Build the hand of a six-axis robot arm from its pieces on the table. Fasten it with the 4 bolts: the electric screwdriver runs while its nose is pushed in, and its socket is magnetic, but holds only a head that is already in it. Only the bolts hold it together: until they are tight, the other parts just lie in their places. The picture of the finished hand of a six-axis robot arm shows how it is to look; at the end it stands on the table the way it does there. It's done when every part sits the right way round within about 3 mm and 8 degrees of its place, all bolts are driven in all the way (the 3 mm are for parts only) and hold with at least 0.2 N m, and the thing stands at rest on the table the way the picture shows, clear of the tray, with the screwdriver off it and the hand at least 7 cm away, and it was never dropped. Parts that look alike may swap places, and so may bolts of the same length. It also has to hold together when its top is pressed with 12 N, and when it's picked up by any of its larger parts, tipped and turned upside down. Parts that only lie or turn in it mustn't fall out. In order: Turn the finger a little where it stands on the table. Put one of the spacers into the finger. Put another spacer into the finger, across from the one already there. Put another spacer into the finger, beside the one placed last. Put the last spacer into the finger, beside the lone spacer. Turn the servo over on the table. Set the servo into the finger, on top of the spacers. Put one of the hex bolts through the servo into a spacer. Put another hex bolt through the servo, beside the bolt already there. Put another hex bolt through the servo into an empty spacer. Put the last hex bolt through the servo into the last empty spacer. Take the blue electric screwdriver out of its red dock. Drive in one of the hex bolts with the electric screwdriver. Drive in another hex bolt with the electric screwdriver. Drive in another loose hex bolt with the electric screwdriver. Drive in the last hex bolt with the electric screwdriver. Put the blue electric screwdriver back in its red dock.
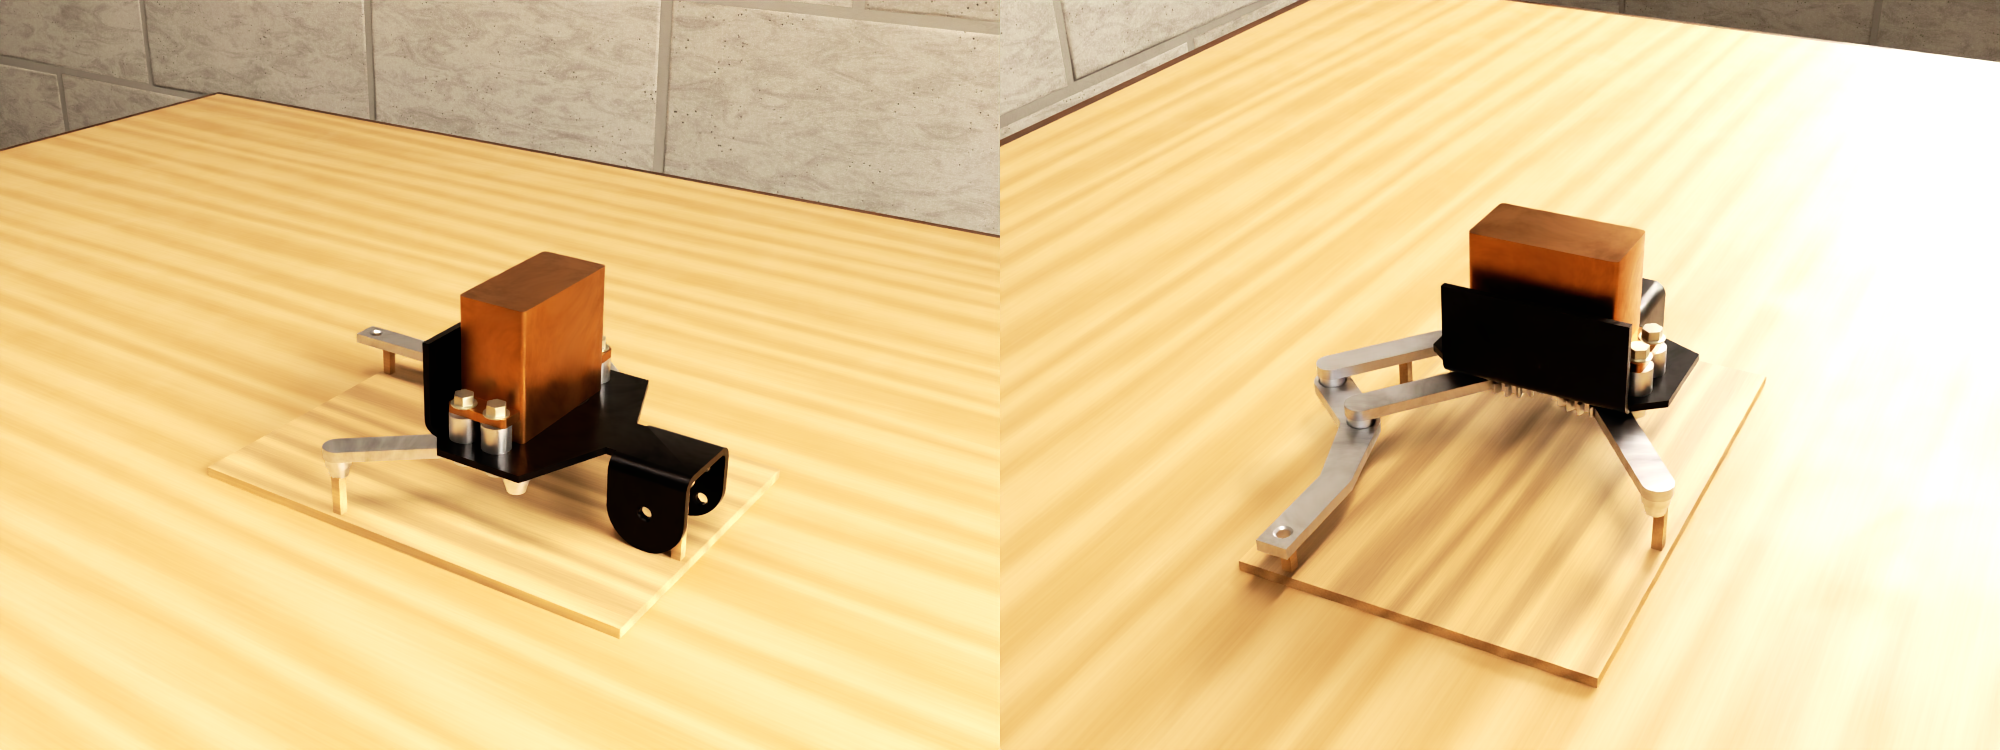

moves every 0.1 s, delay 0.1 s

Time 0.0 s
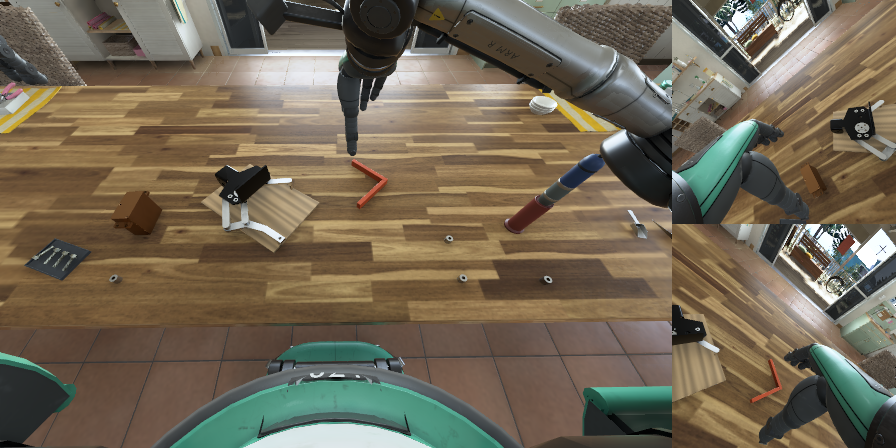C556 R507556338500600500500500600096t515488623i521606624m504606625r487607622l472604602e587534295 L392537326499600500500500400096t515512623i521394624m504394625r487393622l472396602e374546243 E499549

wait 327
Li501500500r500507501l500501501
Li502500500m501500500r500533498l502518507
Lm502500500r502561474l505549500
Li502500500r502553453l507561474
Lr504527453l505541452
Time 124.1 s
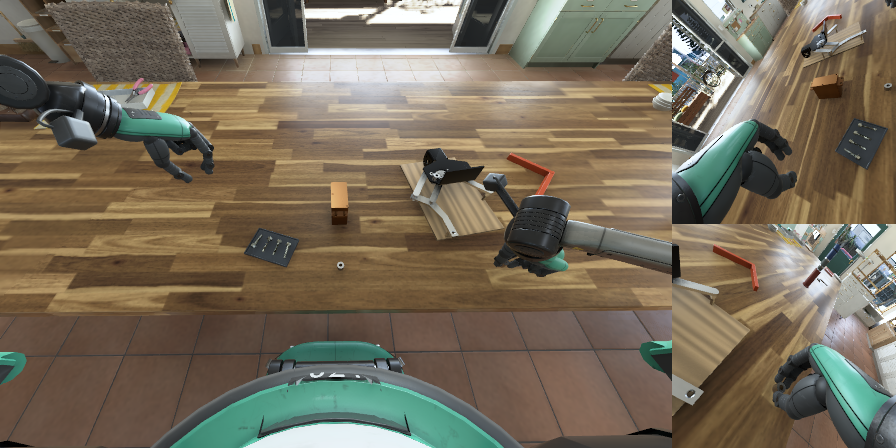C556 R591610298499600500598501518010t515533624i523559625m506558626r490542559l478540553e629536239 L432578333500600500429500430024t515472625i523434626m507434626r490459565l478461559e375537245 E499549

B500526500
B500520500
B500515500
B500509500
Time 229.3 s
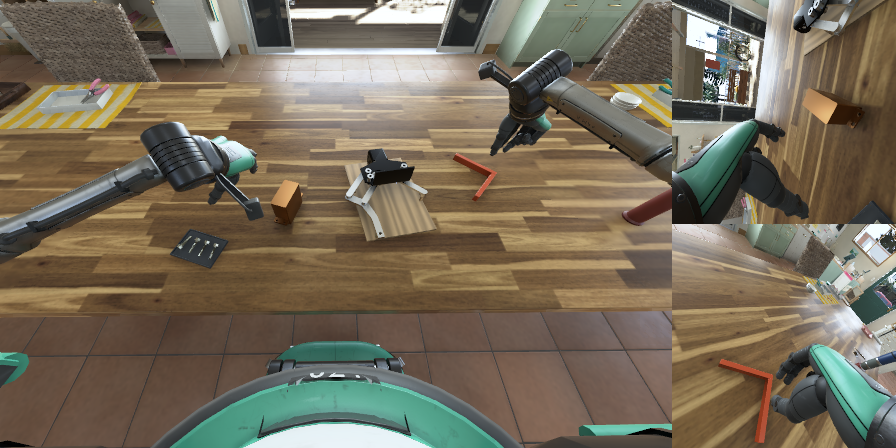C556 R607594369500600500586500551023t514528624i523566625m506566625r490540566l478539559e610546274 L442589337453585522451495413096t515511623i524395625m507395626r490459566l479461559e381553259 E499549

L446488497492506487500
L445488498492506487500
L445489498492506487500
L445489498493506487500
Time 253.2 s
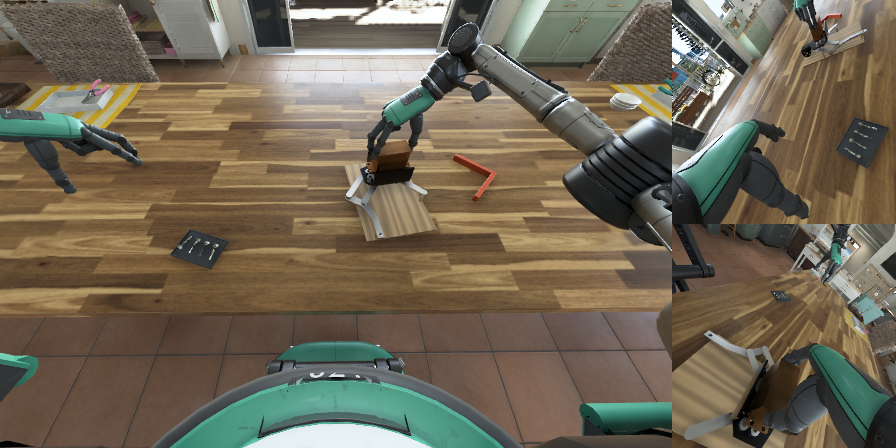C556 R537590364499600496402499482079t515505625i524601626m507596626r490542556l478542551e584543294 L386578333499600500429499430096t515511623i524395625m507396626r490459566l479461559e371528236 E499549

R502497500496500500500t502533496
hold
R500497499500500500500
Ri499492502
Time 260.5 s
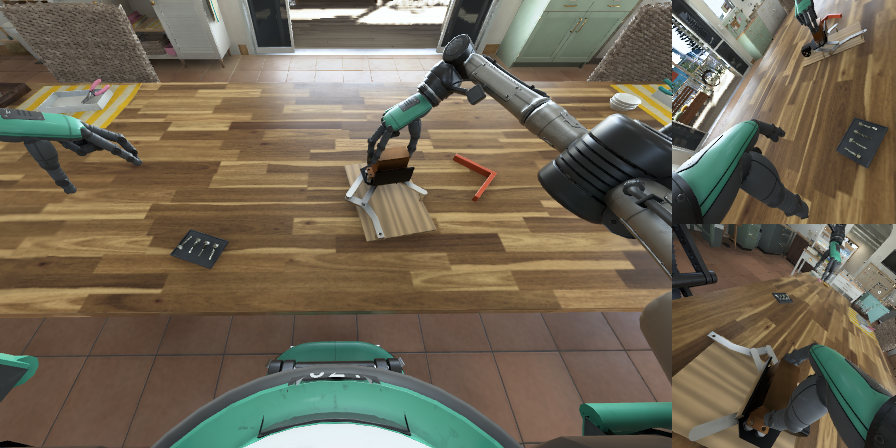C556 R537594364499599489402497482079t515505625i523601626m507596626r490542556l478542551e578544297 L386578333499600500429499430096t515511623i524395625m507396626r490459566l479461559e371528236 E499549

hold
R500497500t501532495i499490501m500480497
hold
hold
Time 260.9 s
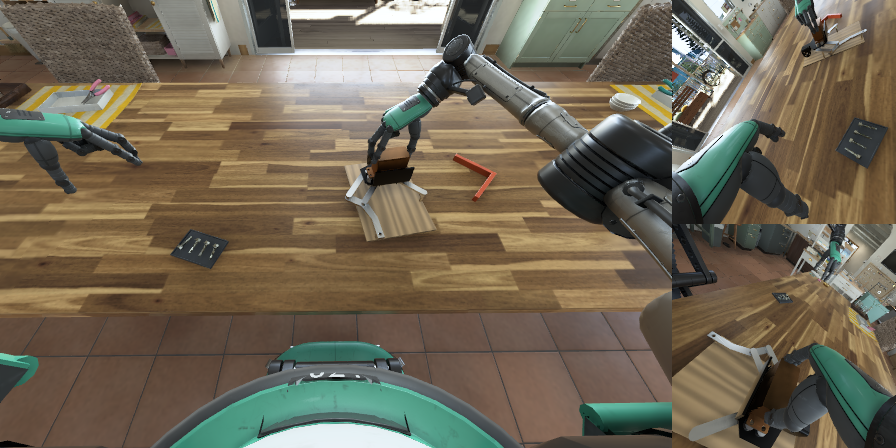C556 R537594365499599489402497482075t516507625i523599626m507595626r490543556l478542551e578544297 L386578333499600500429499430096t515511623i524395625m507396626r490459566l479461559e371528236 E499549

hold
hold
Ri500493501
hold
hold
Rt500532495
hold
hold
hold
hold
hold
hold
Ri500493501
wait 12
R500500499t500525498i500495501m499484499
Rt500508500i500498500m500495500
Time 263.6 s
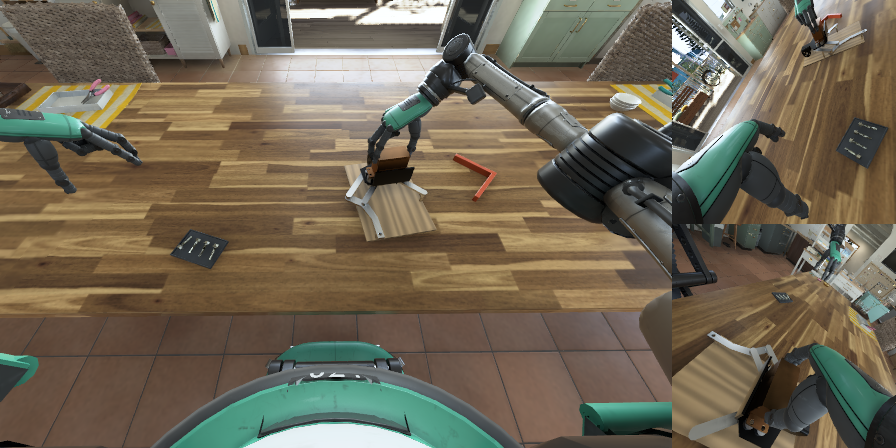C556 R537594365499599489402497482074t516507625i523596626m507595626r490543556l478542551e578544297 L386578333499600500429499430096t515511623i524395625m507396626r490459566l479461559e371528236 E499549

R500499499t500499500i500501500m500501500
R500499499t500499500
Rt500499500i500501501m500502500
Rt500499500i500502500m500502500
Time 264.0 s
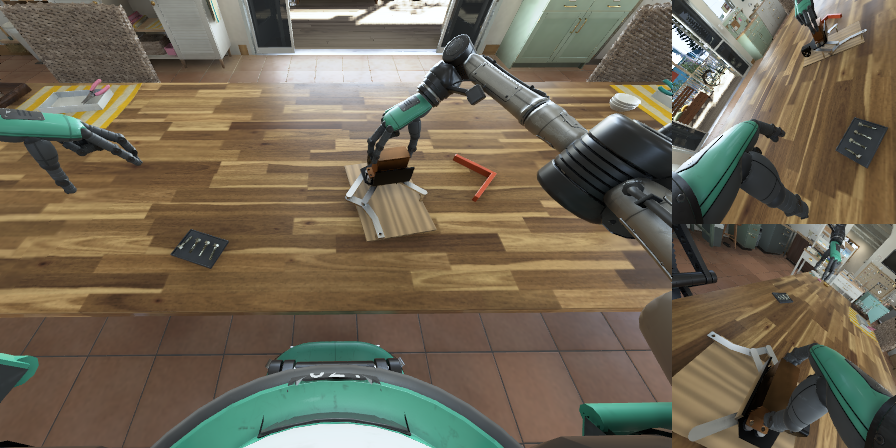C556 R537594365499599489402497482078t516504625i523598626m507597626r490543556l478542551e578544297 L386578333499600500429499430096t515511623i524395625m507396626r490459566l479461559e371528236 E499549

Rt500494500i500505499m500505500r500499502l500499501
Rt500486498i500506498m500508499r500499505l500499504
Ri500507498m500507500r500498506l501498505
Rt500493499i500504499m500503500r500499506l501498506
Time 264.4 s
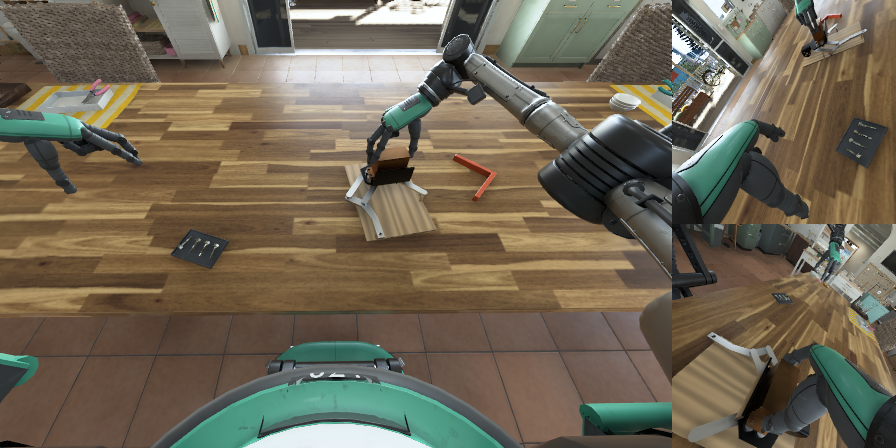C556 R537594365499599489402497482091t515497625i523603625m507602626r490542558l478541552e578544297 L386578334499600500429499430096t515511623i524395625m507396626r490459566l479461559e371528236 E499549

Ri500501500m499499500r500499505
Rl500500503
Rm500499500
Rl500500501
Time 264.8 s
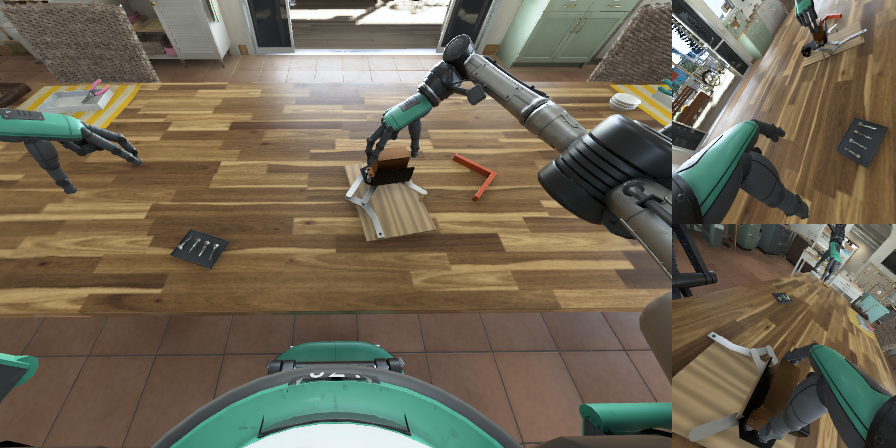C556 R537594364499599489402497482096t515490623i523606624m506604625r490540565l479539559e578544297 L386578333499600500429499430096t515511623i524395625m507396626r490459566l479461559e371528236 E499549

Ri500499501
hold
hold
hold
hold
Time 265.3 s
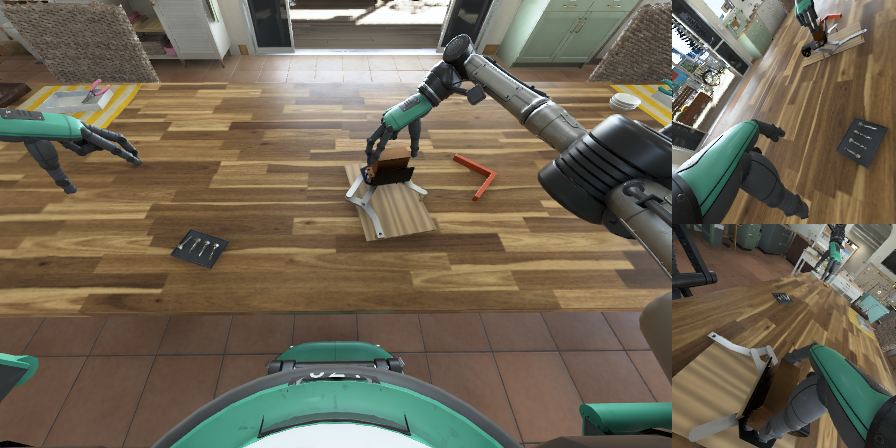C556 R537594364499599489402497482096t515490624i523603625m507604625r490540566l479539560e578544297 L386578333499600500429499430096t515511623i524395625m507396626r490459566l479461559e371528236 E499549

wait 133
Li499501500
Li498500500m499508500
Li495499500m498535492
Lt500501500i493499499m499554470
Li494500499m501546456
Lt500501500m502522465
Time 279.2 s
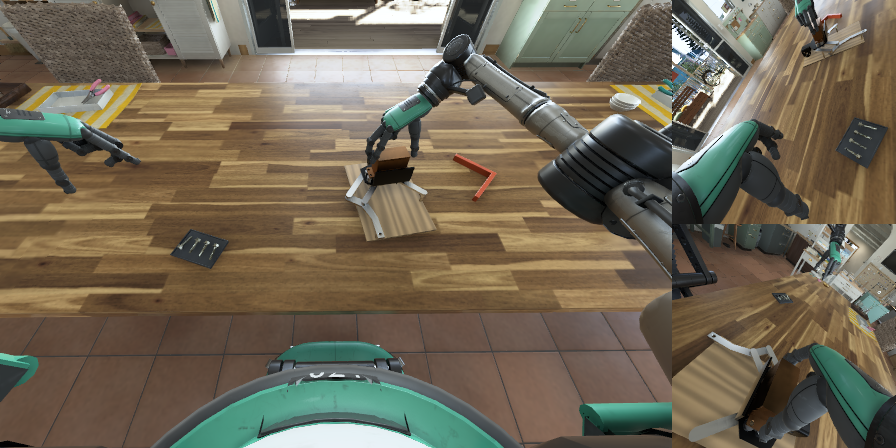C556 R537594364499599489402497482096t515490624i523603625m507604625r490540566l479539560e578544297 L386578333499600500429499430076t515512623i518397625m504445605r490459566l479461559e371528236 E499549

Lm501506483
Lm500502493
Lm500500495
hold
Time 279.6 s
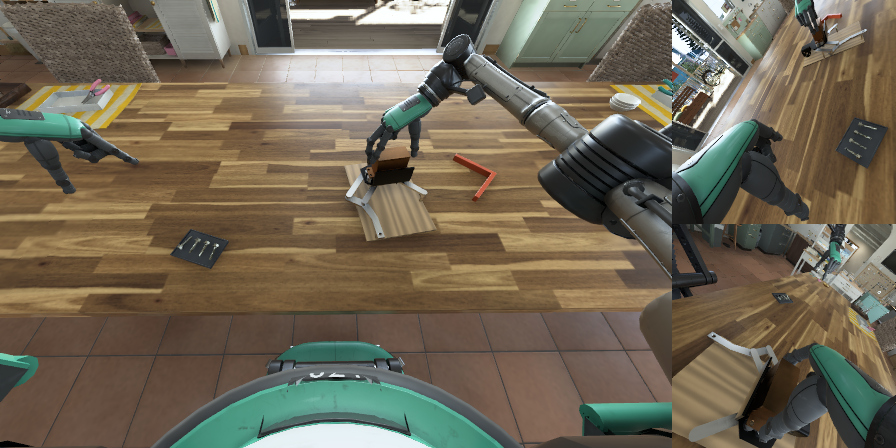C556 R537594364499599489402497482096t515490624i523603625m507604625r490540566l479539560e578544297 L386578333499600500429499430069t515512623i516399625m506457577r490459566l479461559e371528236 E499549

hold
R500496500 Lm500500499
R500488501
R500477502
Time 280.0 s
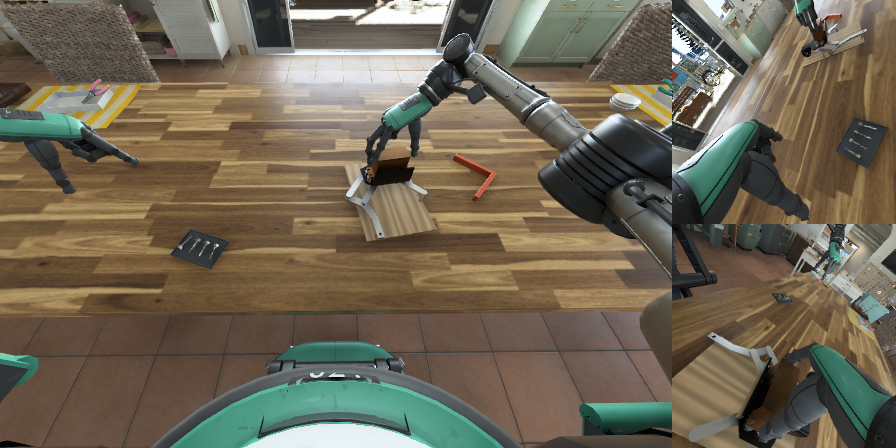C556 R537593364499599489402497482096t515490624i523603625m507604625r490540566l479539560e578544297 L386578333499600500429499430070t515512623i516399625m506456575r490459566l479461559e371528236 E499549

R500467502
R500466502
R501472501
R501483500
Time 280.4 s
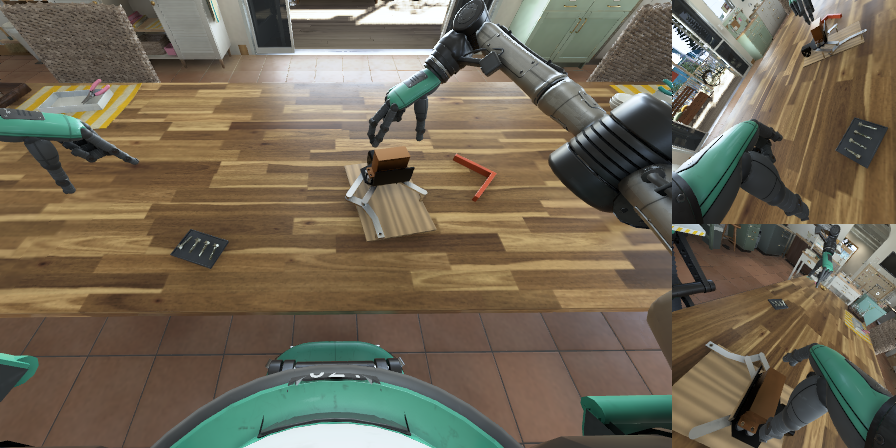C556 R537581366499599489402497482096t515490624i523603625m507604625r490540566l479539560e578539298 L386577334499600500429499430070t515512623i516399625m506456574r490459566l479461559e371528236 E499549

hold
hold
R500500500
hold
hold
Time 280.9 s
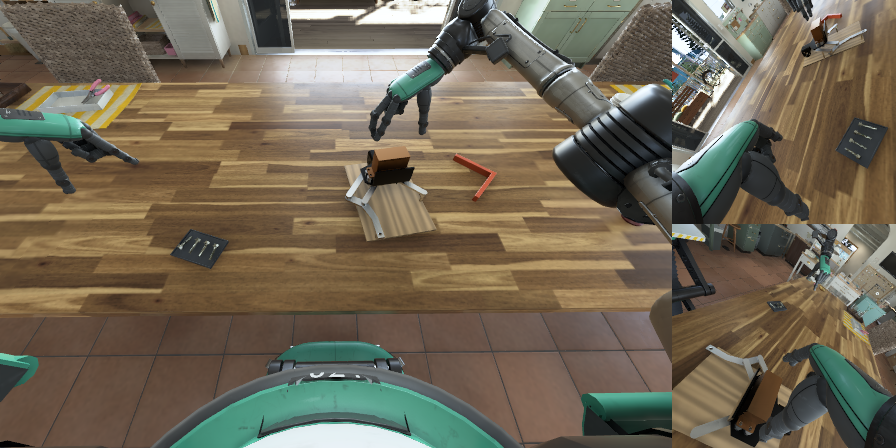C556 R538578366499599489402497482096t515490624i523603625m507604625r490540566l479539560e578537298 L386578333499600500429499430070t515512623i516399625m506456574r490459566l479461559e371528236 E499549

B500499500
B500493500
B500482500
B500470500
B500460500
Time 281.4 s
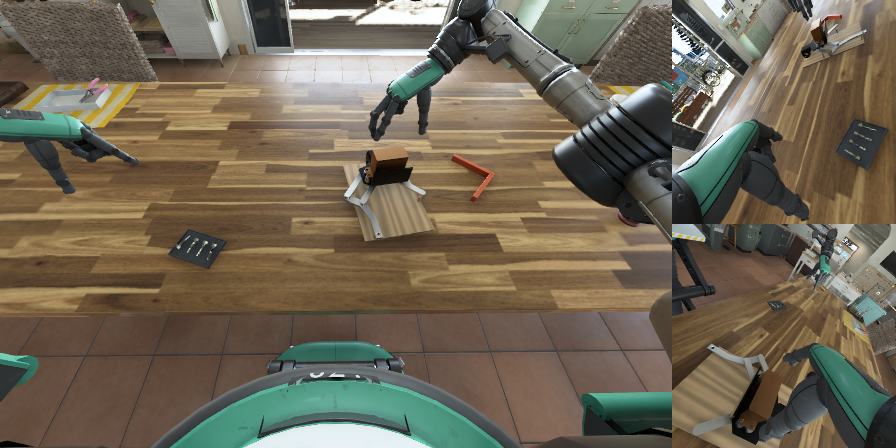C556 R538578366499599489402497482096t515490624i523603625m507604625r490540566l479539560e579537298 L387578333500600500429500430070t515512623i516399625m506456574r490459566l479461559e372528236 E499549

B500451500
B500443500
B501437500
B501434500
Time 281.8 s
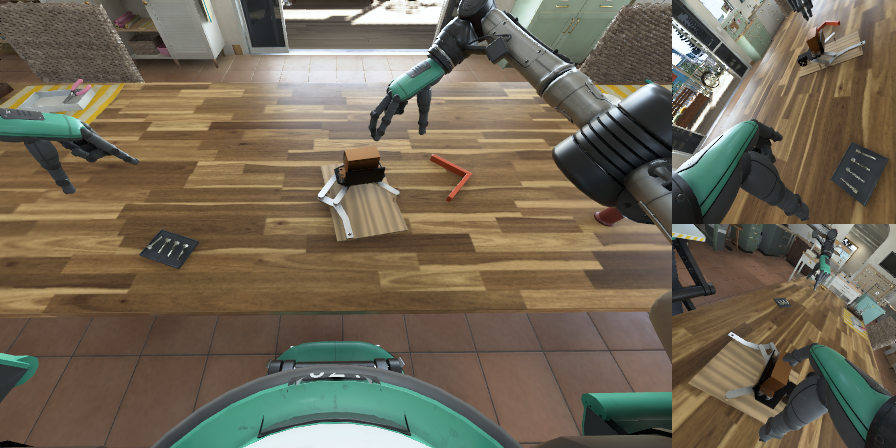C556 R538578366499599489402497482096t515490624i523603625m507604625r490540566l479539560e578537298 L386578333500600500429499430070t515512623i516399625m506456574r490459566l479461559e371528236 E499549

B500432500
B500433500
B500436500
B500442500
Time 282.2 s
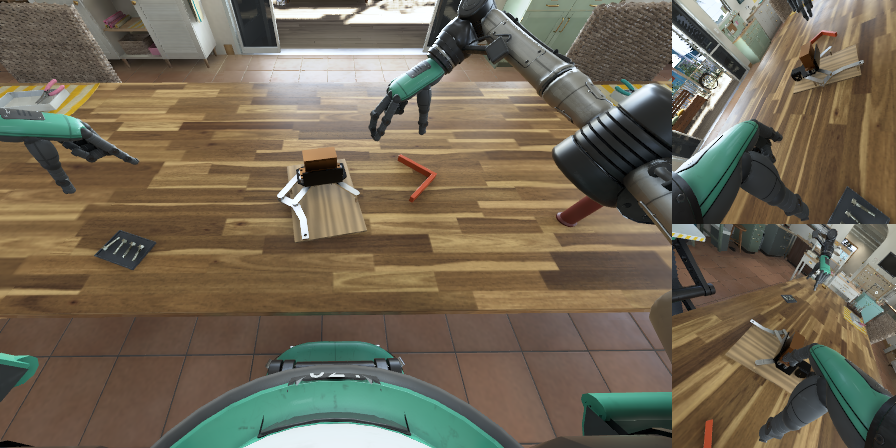C556 R538578366499599489402497482096t515490624i523603625m507604625r490540566l479539560e578537298 L386577333499600500429499430070t515512623i516399625m506456574r490459566l479461559e370528236 E499549

B500449500
B500457500
B500467500
B500479500
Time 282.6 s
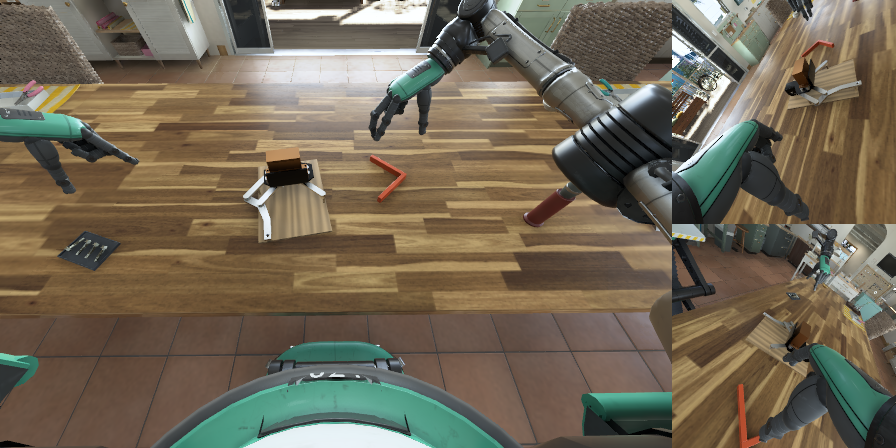C556 R537578366498599489402496482096t515490624i523603625m507604625r490540566l479539560e577537298 L386577333499600500429499430070t515512623i516399625m506456574r490459566l479461559e370528236 E499549

hold
hold
hold
hold
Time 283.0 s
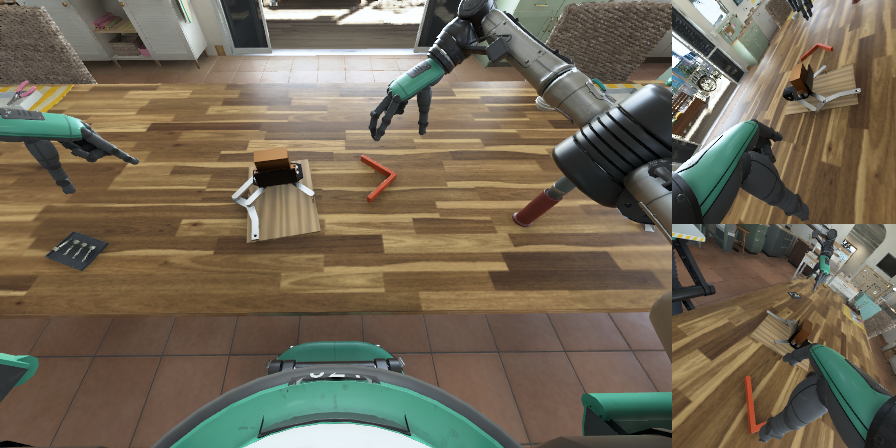C556 R538578366498599489402497482096t515490624i523603625m507604625r490540566l479539560e578537298 L386577334499600500429499430070t515512623i516399625m506456574r490459566l479461559e370528236 E499549

hold
hold
hold
hold
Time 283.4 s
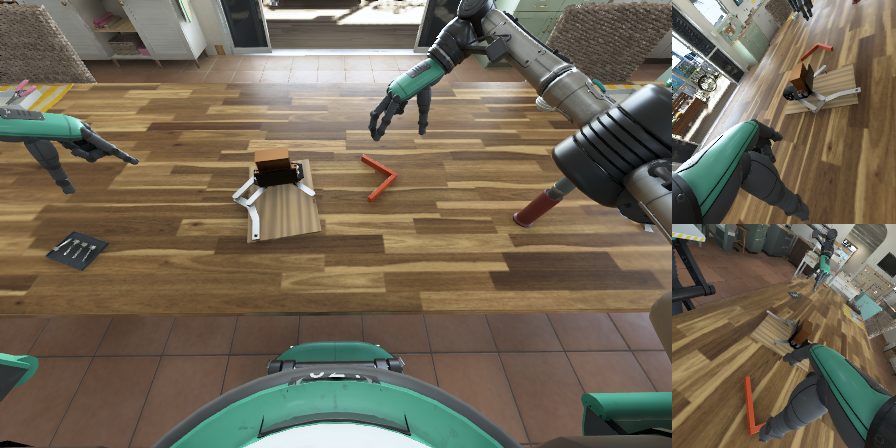C556 R538578366499599489402497482096t515490624i523603625m507604625r490540566l479539560e577537298 L386577333499600500429499430070t515512623i516399625m506456574r490459566l479461559e370528236 E499549

hold
hold
hold
hold
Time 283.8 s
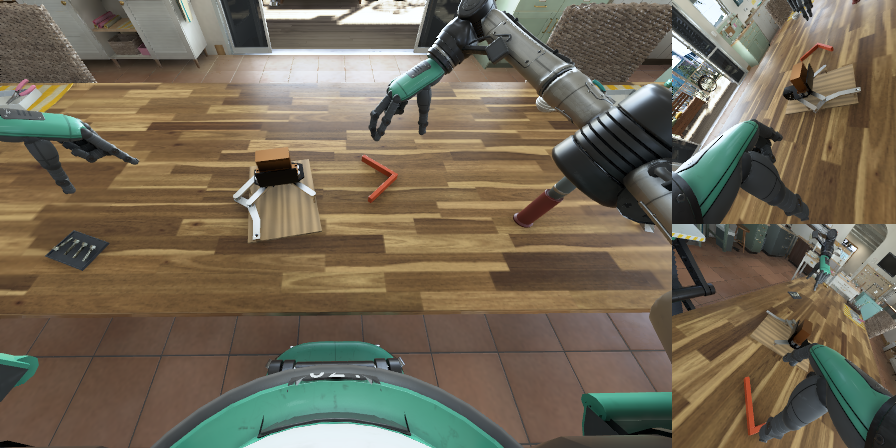C556 R538578366499599489402497482096t515490624i523603625m507604625r490540566l479539560e578537298 L386578333499600500429499430070t515512623i516399625m506456574r490459566l479461559e371528236 E499549

hold
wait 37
Lt500498501i499500500
L496502498500496502500
L491505497500491504500t500492503i500507502m500500499r500500499l500499499
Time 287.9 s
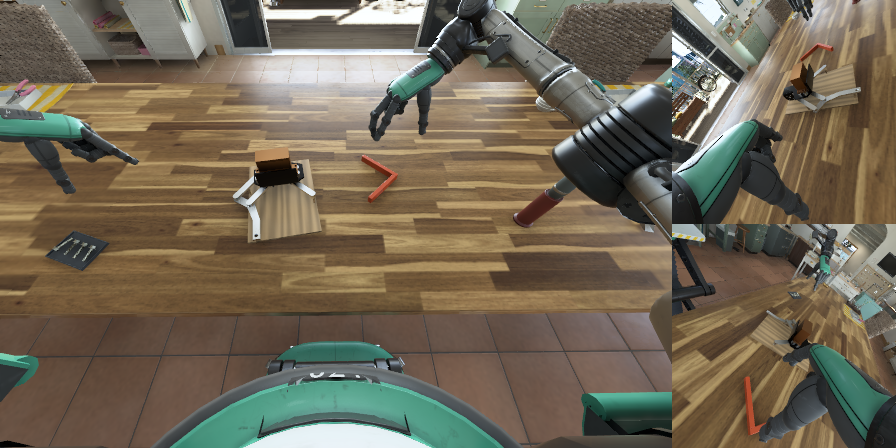C556 R538578366499599489402497482096t515490624i523603625m507604625r490540566l479539560e578537298 L386578333499600500429499429069t515511623i515400625m506456574r490459566l479461559e371528236 E499549

L486508495500487506500t500482504i500518503m500500497r500500497l500499498
L483508494501485507500t500476503i501525502m500500497l501500497
L483509494501484507500t500476502i501523500m500500497r500500497l501500497
L483510494500484507500t501481500i501517498m500500497r500500497
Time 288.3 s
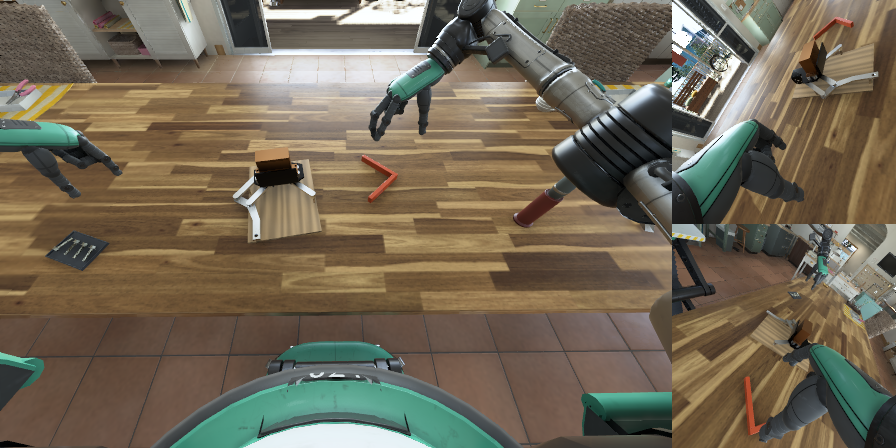C556 R538578366499599489402497482096t515490624i523603625m507604625r490540566l479539560e578537298 L380581332491600499444494417036t515490627i516422628m506456571r490459563l479461557e371523231 E499549

L482510495500484507500t500507498i499494497m500500503r500500503l500500502
L481511495500483508500t500516498i499496498l499500504
L480511495501482508500t500518497m500500504r500500504
L480512495501481509500t500504498i500503500l500500502
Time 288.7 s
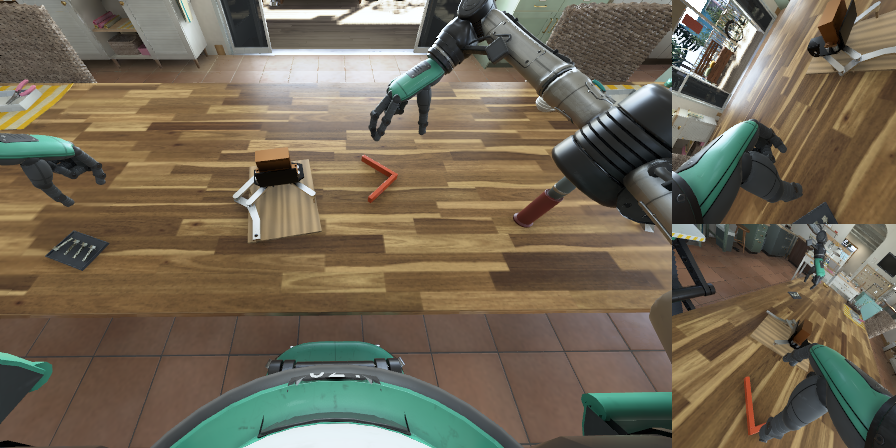C556 R538578366499599489402497482096t515490624i523603625m507604625r490540566l479539560e578537298 L372585330481598496466490407037t515492626i515425625m506457573r490459565l479461558e371518228 E499549

L477513493500479510500t500494499i500505500
L474515493500476511500t500488500i500506500
L471516492500474512500t500487500i500505500
L470517492500473513500t500488500i500505500
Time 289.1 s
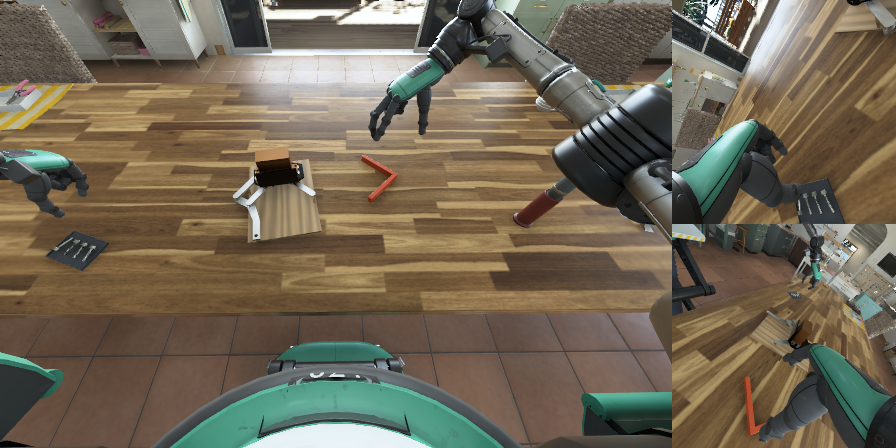C556 R538578366499599489402497482096t515490624i523603625m507604625r490540566l479539560e578537298 L361591327470595489497488401028t515487625i515431625m506457574r490459566l479461560e372515228 E499549

L469517492500472513500t500489500i500505500
L469518492500472513500t500489500i500505500
L468519492500472513500t500496499i500506499
L469522493500472514500t501486496i502516495m500500497r500500497l500500498
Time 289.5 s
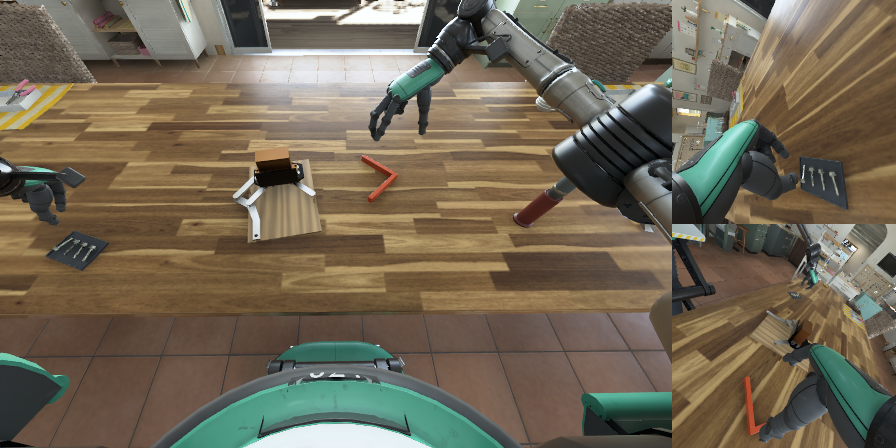C556 R538578366499599489402497482096t515490624i523603625m507604625r490540566l479539560e578537298 L348598324461589476537491407011t515473625i516437626m506457574r490459566l479461560e371521231 E499549

L473528493500475512500t502478492i504523490l500500497
L479535494500480510500t501482494i503516493m500500497r500500497l501500497
L487533496500488506500t501493498i501505498m500500497r500500497l501499497
L495526498t500496499i500502500m500500497r500500497
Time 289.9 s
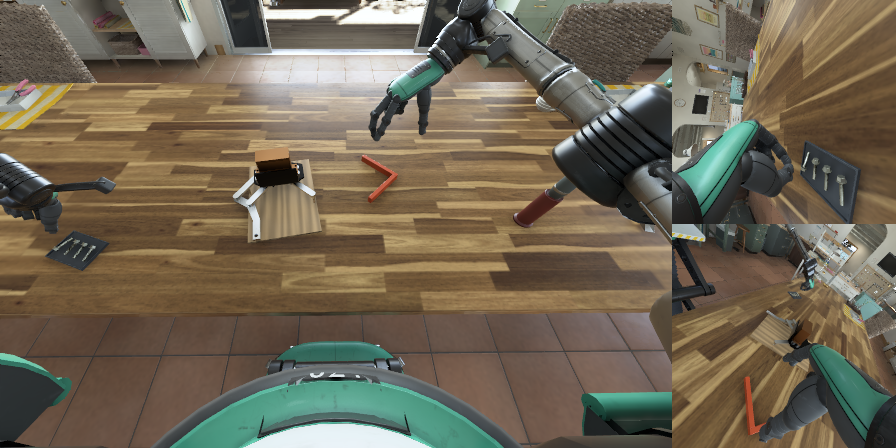C556 R538578366499599489402497482096t515490624i523603625m507604625r490540566l479539560e578537298 L338609321458583464564500424000t516461621i518451621m506456571r490459563l479461557e371536238 E499549

L499514499499499501500t499508503i497486504m500500502r500500502l500500502
Li498487504m500500502r500500502l500501503
L500501500m500500502r500500502
Lm500500502r500500502l500500502
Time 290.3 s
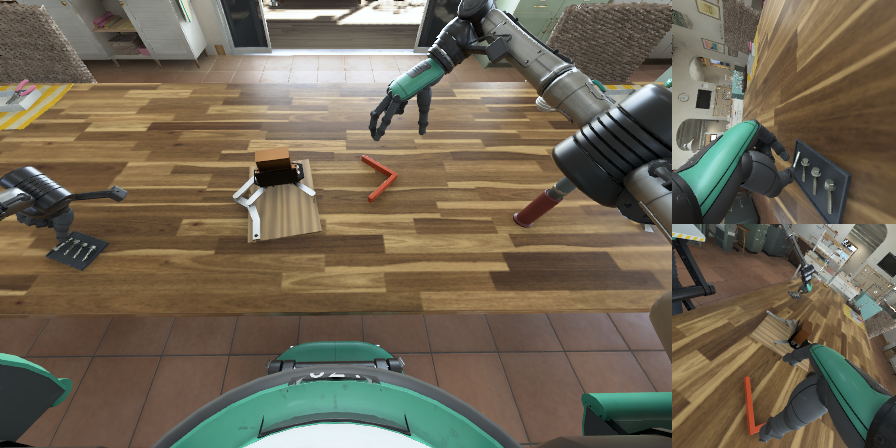C556 R538578366499599489402497482096t515490624i523603625m507604625r490540566l479539560e578537298 L337614321457582463566500425005t515468624i516439625m506456571r490459563l479461558e372542240 E499549

hold
Lm500500502r500500502
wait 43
L500500499501500499500
L500500499504500496500
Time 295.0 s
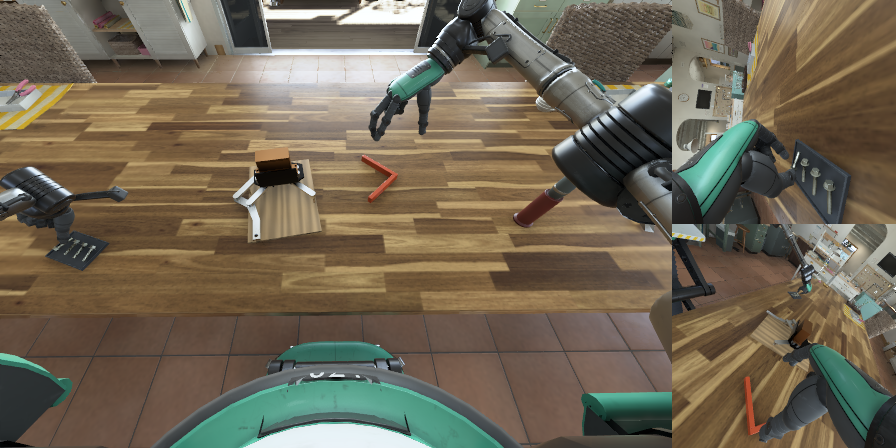C556 R538578366499599489402497482096t515490624i523603625m507604625r490540566l479539560e578537298 L337615321457582463566500425008t515470624i516438625m506456574r490460566l479461559e372542240 E499549

L500501498508501491500
L500503498512502486500
L500504497514502484500
L501505497513502486500
